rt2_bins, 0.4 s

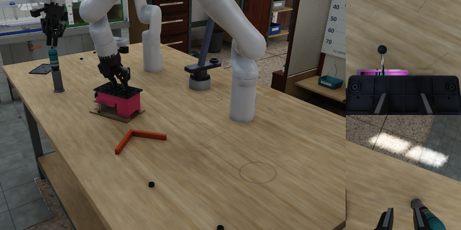R 570 -248 251, 25 3 -97, 34 -94 6, 29. L 418 31 123, -30 -15 -94, -43 90 0, 43. Camera 906 1118 586, -50 -74 -46, -83 56 0

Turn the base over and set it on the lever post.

0 96 70 134 128 136 128 170 128 128 127 128 128 128 154
